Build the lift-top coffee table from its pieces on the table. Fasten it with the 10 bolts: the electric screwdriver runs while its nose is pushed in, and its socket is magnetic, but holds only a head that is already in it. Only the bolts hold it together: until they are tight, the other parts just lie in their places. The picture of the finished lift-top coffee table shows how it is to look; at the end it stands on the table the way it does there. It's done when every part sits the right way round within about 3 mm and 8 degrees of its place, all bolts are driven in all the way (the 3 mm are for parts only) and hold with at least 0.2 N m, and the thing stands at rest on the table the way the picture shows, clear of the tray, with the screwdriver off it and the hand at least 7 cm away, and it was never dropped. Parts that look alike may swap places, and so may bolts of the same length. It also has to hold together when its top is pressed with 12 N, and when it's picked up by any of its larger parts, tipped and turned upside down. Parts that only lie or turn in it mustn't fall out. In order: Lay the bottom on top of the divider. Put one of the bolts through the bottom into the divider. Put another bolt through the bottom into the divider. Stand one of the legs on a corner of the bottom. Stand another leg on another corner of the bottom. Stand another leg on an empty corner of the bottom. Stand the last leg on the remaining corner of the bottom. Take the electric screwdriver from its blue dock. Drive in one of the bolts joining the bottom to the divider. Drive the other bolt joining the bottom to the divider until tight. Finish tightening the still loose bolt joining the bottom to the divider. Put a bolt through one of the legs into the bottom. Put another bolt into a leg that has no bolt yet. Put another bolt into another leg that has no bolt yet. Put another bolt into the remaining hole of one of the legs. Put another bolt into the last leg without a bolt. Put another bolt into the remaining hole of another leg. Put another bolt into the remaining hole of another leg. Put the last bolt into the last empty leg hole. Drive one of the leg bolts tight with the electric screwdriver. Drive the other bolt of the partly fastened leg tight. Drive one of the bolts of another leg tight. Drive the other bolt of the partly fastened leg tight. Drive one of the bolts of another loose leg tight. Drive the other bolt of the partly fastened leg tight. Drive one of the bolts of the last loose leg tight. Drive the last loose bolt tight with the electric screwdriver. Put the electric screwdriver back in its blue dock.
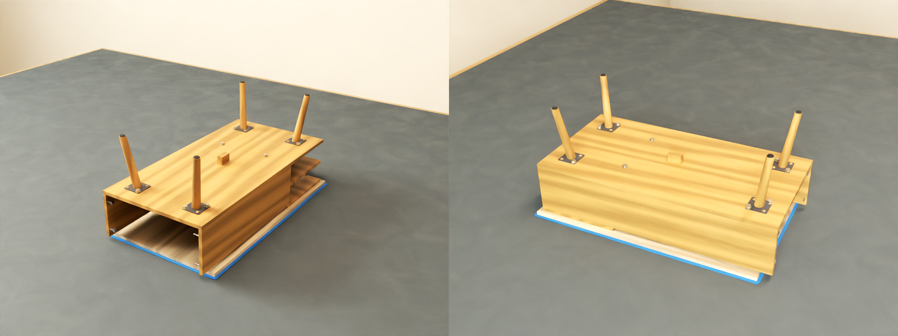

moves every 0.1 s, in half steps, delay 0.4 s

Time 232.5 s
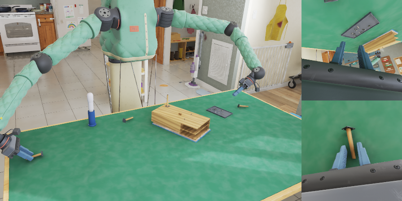C525 R363692492562574526538500408026e345606596 L650671644428567482493467406032e658578764

L537528513519492502500
L521520507509496500500
L511512504
hold
